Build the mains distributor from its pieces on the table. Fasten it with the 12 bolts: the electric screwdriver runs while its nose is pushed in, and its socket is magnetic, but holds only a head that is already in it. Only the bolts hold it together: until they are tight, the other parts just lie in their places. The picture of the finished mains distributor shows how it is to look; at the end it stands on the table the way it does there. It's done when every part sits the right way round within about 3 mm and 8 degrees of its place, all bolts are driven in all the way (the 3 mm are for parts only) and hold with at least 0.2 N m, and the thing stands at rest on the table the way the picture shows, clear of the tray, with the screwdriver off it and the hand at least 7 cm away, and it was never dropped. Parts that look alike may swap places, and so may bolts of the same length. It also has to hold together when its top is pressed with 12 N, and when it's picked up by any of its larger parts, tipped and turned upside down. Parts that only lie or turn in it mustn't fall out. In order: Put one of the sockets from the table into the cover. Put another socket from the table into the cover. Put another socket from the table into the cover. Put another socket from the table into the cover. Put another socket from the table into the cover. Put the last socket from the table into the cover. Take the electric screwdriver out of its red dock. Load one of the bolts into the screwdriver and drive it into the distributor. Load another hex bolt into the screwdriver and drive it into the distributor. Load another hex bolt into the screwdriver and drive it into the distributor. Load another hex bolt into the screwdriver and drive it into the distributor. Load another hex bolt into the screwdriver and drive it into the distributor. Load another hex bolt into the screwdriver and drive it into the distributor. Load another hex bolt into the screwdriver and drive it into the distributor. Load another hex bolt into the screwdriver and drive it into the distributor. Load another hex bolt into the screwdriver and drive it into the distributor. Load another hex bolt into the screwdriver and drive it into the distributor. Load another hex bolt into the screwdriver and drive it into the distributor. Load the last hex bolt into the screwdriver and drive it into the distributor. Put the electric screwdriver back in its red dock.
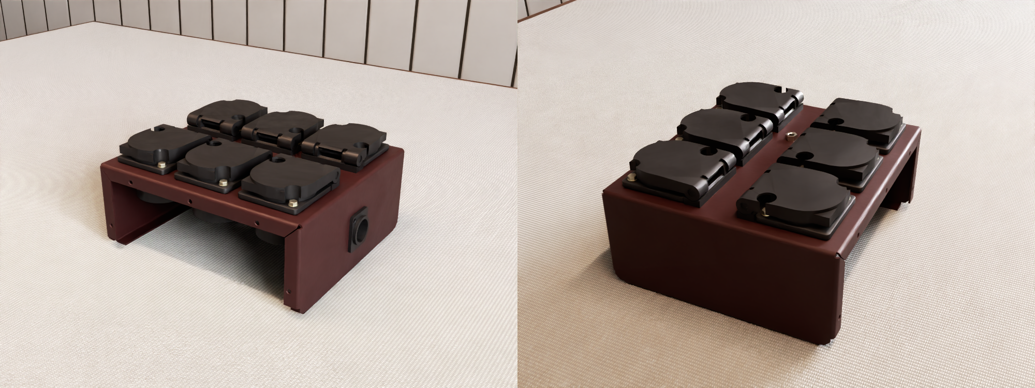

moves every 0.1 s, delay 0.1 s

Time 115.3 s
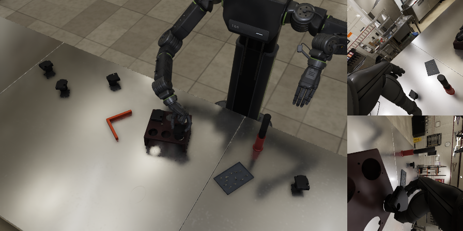C550 R506799491488577438597497478045t512511604i520568605m505569605r491536547l482535542e496763595 L618736482500600501550499587081t513510603i518411604m503410605r489410602l476412586e699713526

R501500504
R501500505
R500500503501500500500
R500500501503500499500
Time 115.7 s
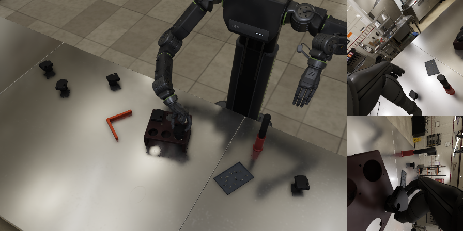C550 R506800492488577438597497477045t512511604i520568605m505569605r491536547l482535542e496763596 L618736482500600501550499587081t513510603i518411604m503410605r489410602l476412586e699713526

R500500499505500499500
R499501498507500498500t502516498
R499501497508500498500
R499502497509500498500
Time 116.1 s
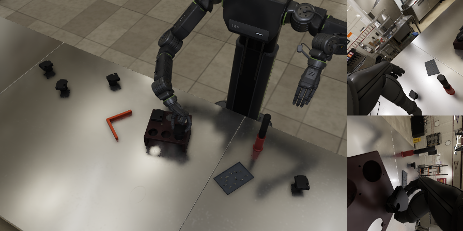C550 R506800492489581443597497477045t512511604i520568605m505569605r491536547l482535542e496762594 L618736482500600501550500587081t513510603i518411604m503410605r489410602l476412586e699713526

R499503497508500499500
R499504497507500499500
R500504499505500499500
R500505500
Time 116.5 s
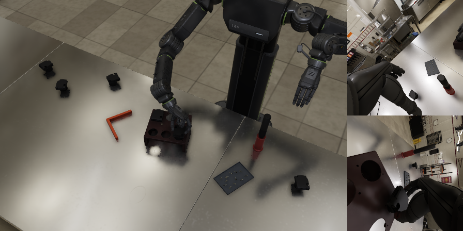C550 R506802490491586450597498477045t512511605i520568605m505569605r491536547l482535542e497760589 L618736482500600501550500587081t513510603i518411604m503410605r489410602l476412586e699713526

R500506501
R500507501t501516498
R500507501
R500507501
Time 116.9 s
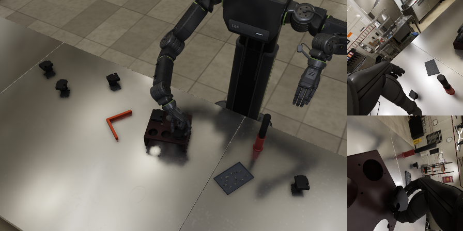C550 R506804490491587452597497477045t512511605i520568605m505569605r491536547l482535542e498760587 L618736482500600501550500587081t513510603i518411604m503410605r489410602l476412586e699713526

R500506502
R500505502
R500503501
R500502501
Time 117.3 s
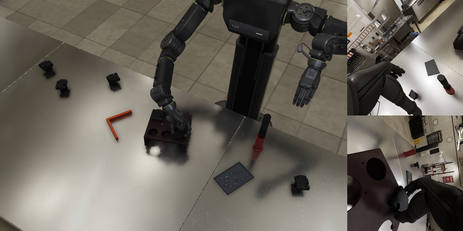C550 R506806490491587452597497477045t512511605i520568605m505569605r491536547l482535542e499760587 L618736482500600501550499587081t513510603i518411604m503410605r489410602l476412586e699713526

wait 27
Rt503516498
hold
hold
hold
hold
R500501502501499501500
hold
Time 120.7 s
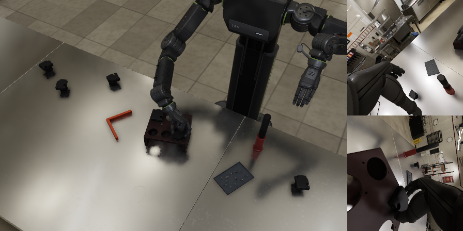C550 R506807490491587452597498477045t512511605i520568605m505569606r491536547l482535542e499760586 L618736482500600501550500587081t513510603i518411604m503410605r489410602l476412586e699713526

Rt502511498i499494499m500495499
R500501501500500500500t500503500i500498500m500499500
Rt500499500i500501500m500501500
Rt500499500i500502500m500502500
Rt500498500i500502500m500502500
Rt500497500i501503500m500503500
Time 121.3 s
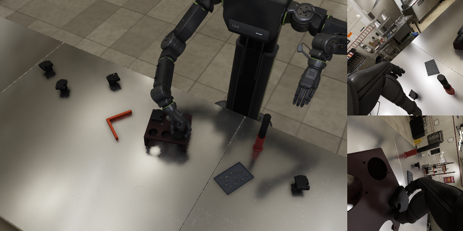C550 R506807490491587452597498478048t512509604i519569605m505570605r491536547l482535542e499760586 L618736482500600501550500587081t513510603i518411604m503410605r489410602l476412586e699713526

Rt500495500i501506500m500504500r500499502l500499501
Rt501496500i501507500m500503500r500498505l500499504
Rt501498500i501507500m500501500r500498505l500499505
Ri500501500r500499505l500499504
Ri500498500r500499504l500499503
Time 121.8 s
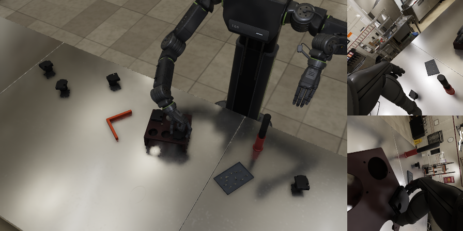C550 R506807490491587452597498478057t512505604i520576605m505574605r491534551l482534546e499760586 L618736482500600501550499587081t513510603i518411604m503410605r489410602l476412586e699713526

Rr500500503l500499503
hold
Rr500500501
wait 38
Li501500500r500511501l500503502
Li502500500m501500500r500539494l501520506
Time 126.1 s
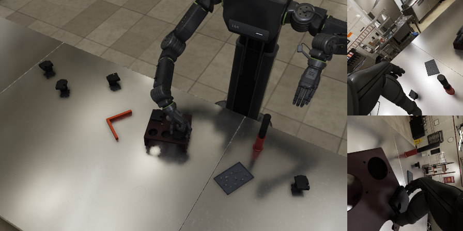C550 R506807490490587452597498478056t512505604i520574605m505574606r491534555l482533550e499760586 L618736482500600501550500587081t513510603i518411604m503410605r489410602l476412586e699713526

Lm502500500r501551474l505547495
Lr502539458l506550470
Lr502517462l504531461
Lr500503480l501507473
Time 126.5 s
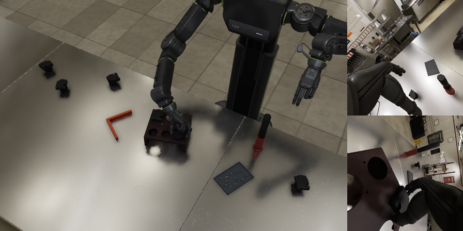C550 R506807490490587452597498478056t512505604i520574605m505574606r491534555l482533550e499760586 L618736482500600501550500587081t513510603i520411604m505410605r491463577l481460580e699713526

Lr500501493l500499489
Lr500500498
Lr501500499l500500498
Ll500500498
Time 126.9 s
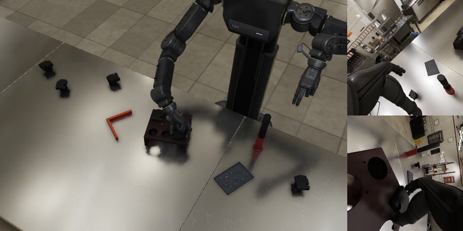C550 R506807490490587452597498478056t512505604i520574605m505574606r491534555l482533550e499760586 L618736482500600501550500587081t513511603i520411604m505410605r492466556l482467551e699713526

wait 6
R500495502
R500487502
R498475504499502499500
R495463507499506497500
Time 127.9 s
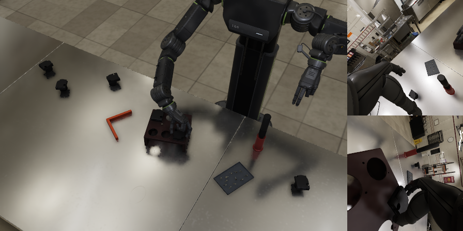C550 R506806490490587452597498478056t512505604i520574605m505574606r491534555l482533550e499760586 L618736482500600501550499587081t513511603i520411604m505410605r492466556l482467550e699713526

R491458512498511494500
R488463516497516492500
R486472520497519490500
R484478521497521489500
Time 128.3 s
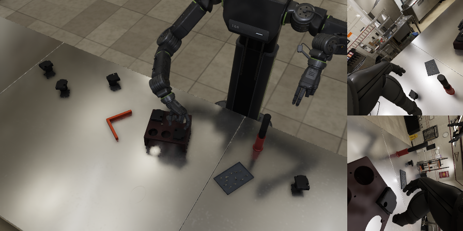C550 R503794493490587452594493468056t512505604i520574605m505574606r491534555l482533550e493759593 L618736482500600501550499587081t513511603i520411604m505410605r492466556l482467550e699713526

R484480522497522488500
R484481521496522489500e488503536
R485481521496522489500
R485481522496522489500
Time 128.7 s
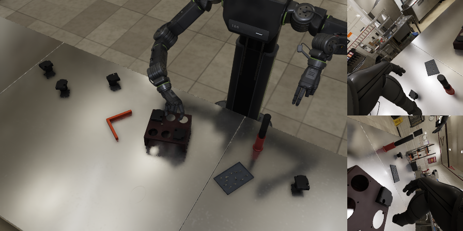C550 R498787499488587451582481446056t512505604i520574605m505574606r491534555l482533550e489761605 L618736482500600501550499587081t513511603i520411604m505410605r492466556l482467550e699713526

R484481522496522489500
R484481522496522489500
R484481522496522489500
R484480521496522489500
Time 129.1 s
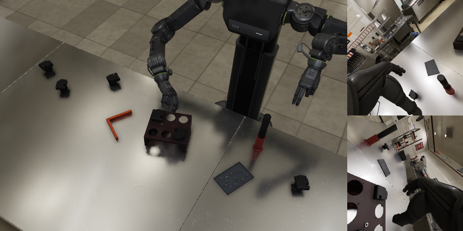C550 R493781506486586451562469428056t512505604i520574605m505574606r491534555l482533550e486762616 L618736482500600501550499587081t513511603i520411604m505410605r492466556l482467550e699713526

R484480521497522489500
R485480521497522489500
R485480521497522489500
R484481520496522489500
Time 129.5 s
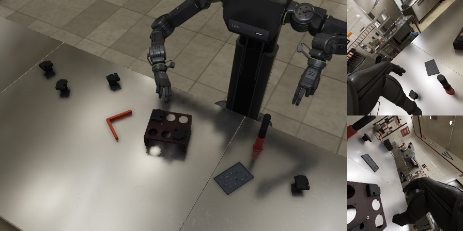C550 R487774513485586452537460416056t512505604i520574605m505574606r491534555l482533550e486762626 L618736482500600501550499587081t513511603i520411604m505410605r492466556l482467550e699713526

R483481520496522489500
R482481520496522489500
R483481520497522489500
R483481520497523489500e514514505
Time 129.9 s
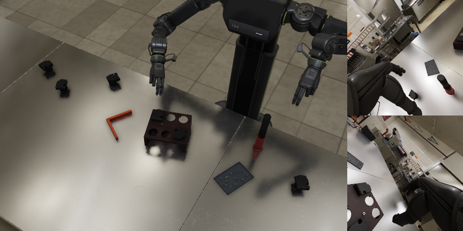C550 R482768520483586452510453412056t512505604i520574605m505574606r491534555l482533550e489765632 L618736482500600501550499587081t513511603i520411604m505410605r492466556l482467550e698713526

R484481520497522490500
R485483520497521491500
R488485518497518492500
R491489514498514493500
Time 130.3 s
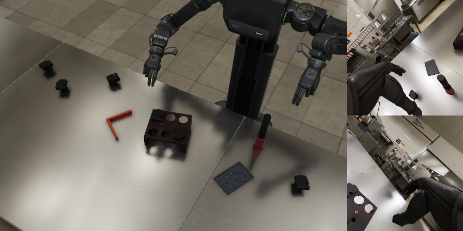C550 R476761526482586453482450415056t512505604i520574605m505574606r491534555l482533550e493769634 L618736482500600501550499587081t513511603i520411604m505410605r492466556l482467550e698713526

R494492509499510495500
hold
hold
R500499501
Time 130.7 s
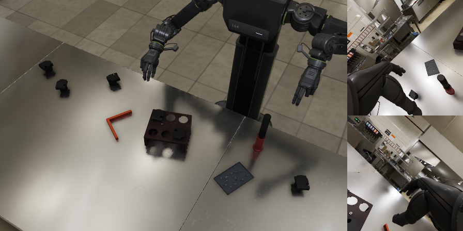C550 R474758530481587454467450420056t512505604i520574605m505574606r491534555l482533550e495771633 L618736482500600501550499587081t513511603i520411604m505410605r492466556l482467550e698713526

hold
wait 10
Le500497500
hold
hold
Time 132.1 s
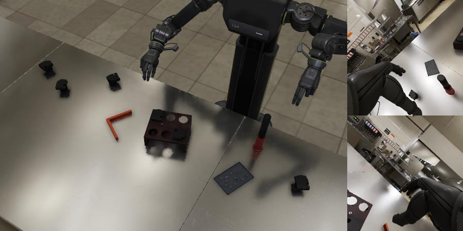C550 R473758530481587454467450420056t512505604i520574605m505574606r491534555l482533550e495771633 L618736482500600501550500587081t513511603i520411604m505410605r492466556l482467550e699713526

hold
Le500496501
Re499503497
Le500495501
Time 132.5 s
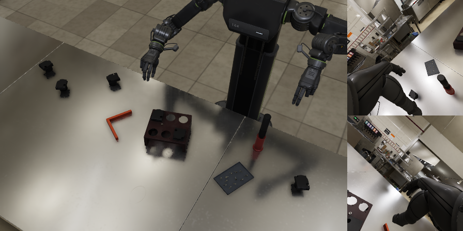C550 R473758530481587454467450420056t512505604i520574605m505574606r491534555l482533550e495770633 L618736482500600501550499587081t513511603i520411604m505410605r492466556l482467550e699712526

Re498504497
Le501492502
Re498504498
Le501491502
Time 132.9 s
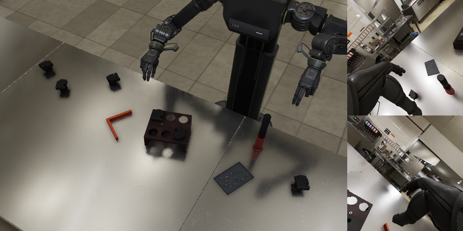C550 R473758530481587454467450420056t512505604i520574605m505574606r491534555l482533550e495770633 L618736482500600501550499587081t513511603i520411604m505410605r492466556l482467550e699712527

Re498505497
Le501492502
Re497505497
Le500493501
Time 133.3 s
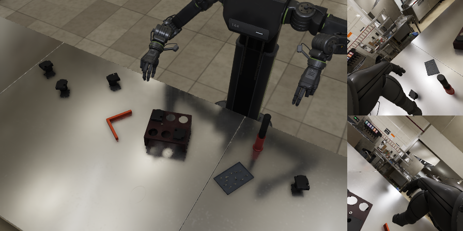C550 R473758530481587454467450420056t512505604i520574605m505574606r491534555l482533550e496770633 L618736482500600501550499587081t513511603i520411604m505410605r492466556l482467550e699711527

Re497504498
Le500494501
Re497505497
Le500494501
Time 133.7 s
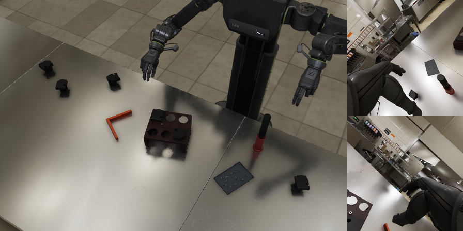C550 R473758530481587454467450420056t512505604i520574605m505574606r491534555l482533550e496770633 L618736482500600501550499587081t513511603i520411604m505410605r492466556l482467550e699711527

Re498505497
Le500494501
Re497504498
Le500495501
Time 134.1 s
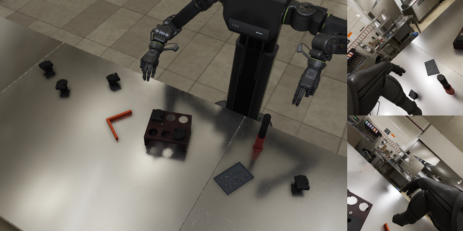C550 R473758530481587454467450420056t512505604i520574605m505574606r491534555l482533550e496770633 L618736482500600501550499587081t513511603i520411604m505410605r492466556l482467550e699711527

Re497504498
Le500495501
hold
L501500499501502499500
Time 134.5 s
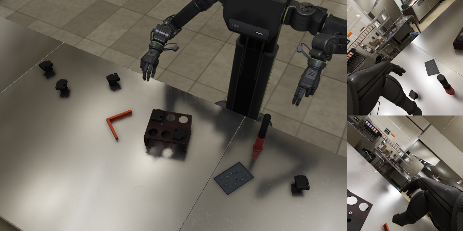C550 R473758530481587454467450420056t512505604i520574605m505574606r491534555l482533550e495770633 L618736482500600501550499587081t513511603i520411604m505410605r492466556l482467550e699711527

L502504496502506497500
L503508492504512495500
L504511486506518494500
L505514482507524494500
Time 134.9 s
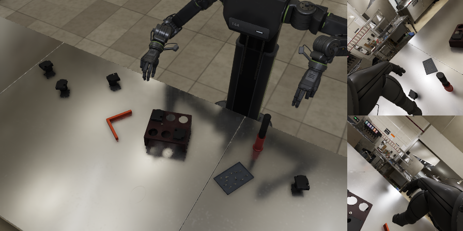C550 R474758530481587454467450420056t512505604i520574605m505574606r491534555l482533550e496769634 L619738480504600504557495582081t513511603i520411604m505410605r492466556l482467550e699710526

L506516477506529495500e491500489
Re500500499 L508517473504532496500
L510517468502535499500e489496488
Re499502498 L512516464499535501500
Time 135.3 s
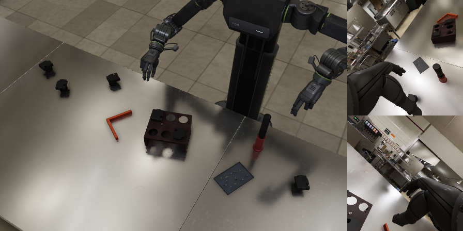C550 R474758530481587454467450420056t512505604i520574605m505574606r491534555l482533550e496769634 L621743472511599508580486559081t513511603i520411604m505410605r492466556l482467550e696710523

L513513460495534504500e488491488
Re497504498 L515512458491532505500
L517506457487529506500e489487489
Re497505497 L519505458484525505500
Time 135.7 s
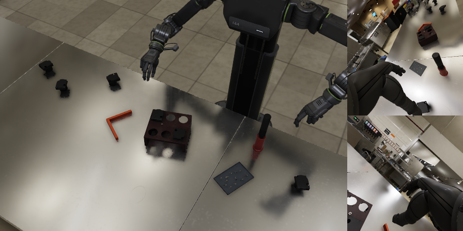C550 R474758530481587454467450420056t512505604i520574605m505574606r491534555l482533550e497768634 L625748458508600500597492524081t513511603i520411604m505410605r492466556l482467550e692710519

L519500460483521505500e491486492
Re498505497 L518500466483516503500
L515497472485512502500e494487495
Re497505497 L512499482489508501500
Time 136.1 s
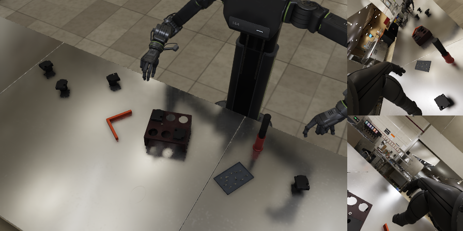C550 R474758530481587454467450420056t512505604i520574605m505574606r491534555l482533550e497768634 L631749444500598481600500501081t513511603i520411604m505410605r492466556l482467550e689708516

L507497490493504501500e497491498
hold
hold
L500499501
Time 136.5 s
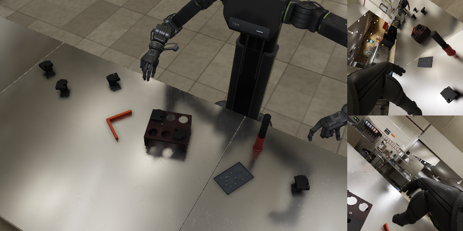C550 R474758530481587454467450420056t512505604i520574605m505574606r491534555l482533550e496769634 L633748440498596473600501496081t513511603i520411604m505410605r492466556l482467550e688706515

hold
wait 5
Lt500499500i500501500m500501500
L500496502
L500491502t500497501i500501501
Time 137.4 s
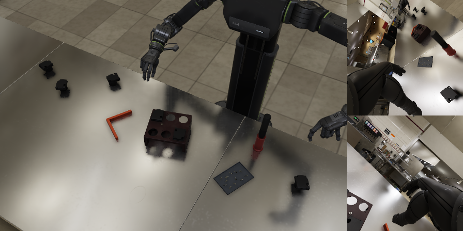C550 R474758530481587454467450420056t512505604i520574605m505574606r491534555l482533550e496769634 L633748439498596473600501496081t513510603i520412604m505411605r492466556l482467550e688706515

L500502502t500496501i500503501m500501500
L500524502t500497501
L501548502t500496500i500505500m500505500
L501561501t500497500m500505500
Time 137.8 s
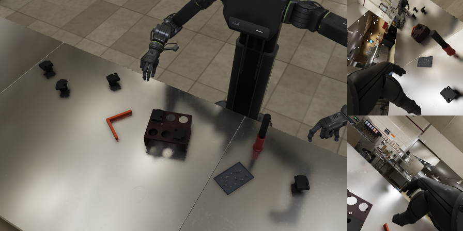C550 R474758530481587454467450420056t512505604i520574605m505574606r491534555l482533550e496769634 L633751440498596473600501496080t513506604i520415605m505412605r492466556l482467550e688706515

L500566501t500497500i500503500m500505500
L499569501t500496500i500502500m500502500r500500499
L499570501t500491501i500505501m500504500r500500498l501500499e485518489
Re500500499 L499570501t500499500i500501500m500502500r499500500l501500500
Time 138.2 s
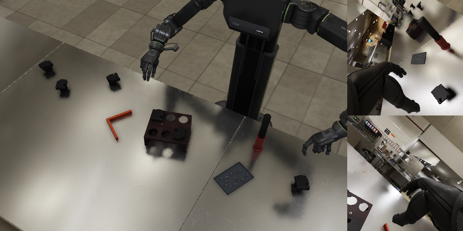C550 R474758530481587454467450420056t512505604i520574605m505574606r491534555l482533550e496769634 L633774439498596473600501496070t513501605i520419605m505417605r492466555l482467550e686711514

L499567501t500502500e480522487
L500564501r500500501
L500551500
L501538501e487525496
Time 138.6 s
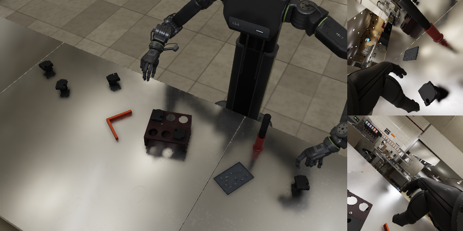C550 R474758530481587454467450420056t512505604i520574605m505574606r491534555l482533550e497769634 L633796439498596473600501497069t513501605i520420605m505419605r492466556l482467550e680719510

L501523502
hold
hold
L499500501
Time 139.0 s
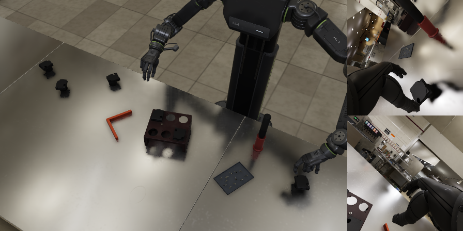C550 R474758530481587454467450420056t512505604i520574605m505574606r491534555l482533550e497768634 L634804439498596473600501497069t513502605i520420605m505419605r492466556l482467550e677725509

hold
hold
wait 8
L500501501
L498508499
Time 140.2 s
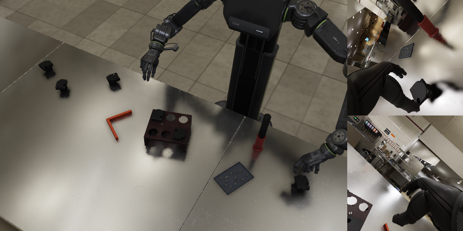C550 R474758530481587454467450420056t512505604i520574605m505574606r491534555l482533550e497768634 L633804439498596473600501497069t513502605i520420605m505419605r492466556l482467550e677726509

L497517496e485518496
L496526493500501499500
L496530493e474531496
L497528494
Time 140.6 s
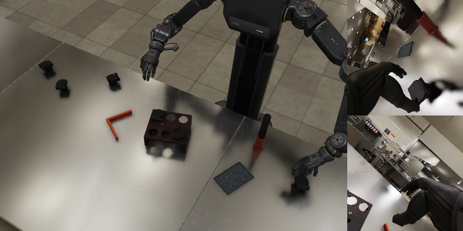C550 R474758530481587454467450420056t512505604i520574605m505574606r491534555l482533550e497768634 L633809438498596473600501496069t513502605i520420605m505419605r492466556l482467550e673730508

L499523496
L500514499
L500507501
L500501501
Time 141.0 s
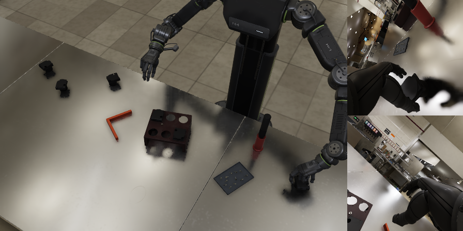C550 R473758530481587454467450420056t512505604i520574605m505574606r491534555l482533550e496769634 L632818436499596473600500496069t513502605i520420605m505419605r492466556l482467550e666738507

hold
hold
L500499501
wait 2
Lt500497500i500503500m500504500
L501499500i500502500m500502500
L501498499t500492501i500505501m500504500r500500498l500500498
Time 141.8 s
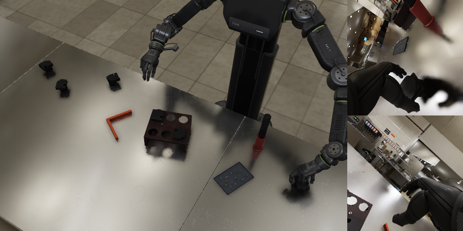C550 R474758530481587454467450420056t512505604i520574605m505574606r491534555l482533550e496769634 L632818436499596473600500496068t513501605i520421605m505420605r492466556l482467550e665738507

Lt500487501i500507501m500507500
Lt500485500i500508501m500508500r500500497l500500498
Li500506500l501500498
Lt501491498i500506499m500505499r500500498
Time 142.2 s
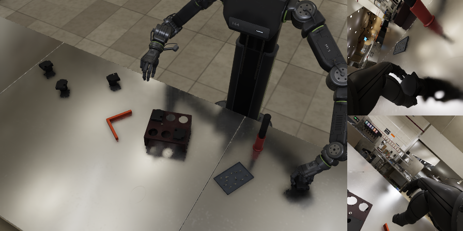C550 R474758530481587454467450420056t512505604i520574605m505574606r491534555l482533550e496769634 L632818435499596473600500496048t513489606i520428606m505428605r492466553l482467548e665739507

Lt501491498i500507499m500507499r500500498l501500498
Lt501488498i500509499m500509499r500500498l500500498
Lt500486498i499510499m500510499r500500498l500500498
Lr500500498
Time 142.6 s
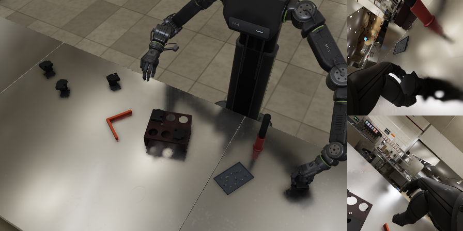C550 R474758530481587454467450420056t512505604i520574605m505574606r491534555l482533550e496769634 L632818435499596473600500496045t513488605i520430606m505430605r492466551l483467546e665739507

Lm500508499r500500498l500499499
Lt501485497i500508499l500499499
Lr499499499
Ll500499499
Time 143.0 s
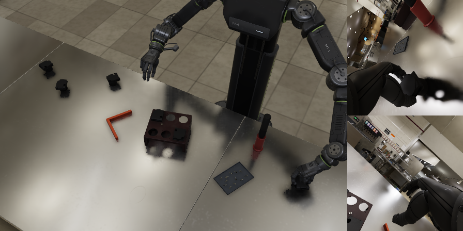C550 R474758530481587454467450420056t512505604i520574605m505574606r491534555l482533550e496769634 L632818435499596473600500496045t513489605i520431605m506431605r492466549l482466544e665739507

Lt501484498r500499499
Lr500499499
hold
Lr500499499
hold
L501493501r500499499
L501483501
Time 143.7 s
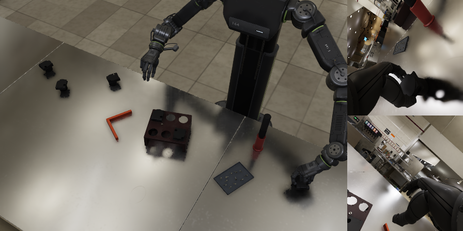C550 R474758530481587454467450420056t512505604i520574605m505574606r491534555l482533550e496769634 L632818435499596473600500496045t513489605i520432605m506431605r492464547l482465543e665739507

L500467502
L498452503
L491442508
L483439513501501500500
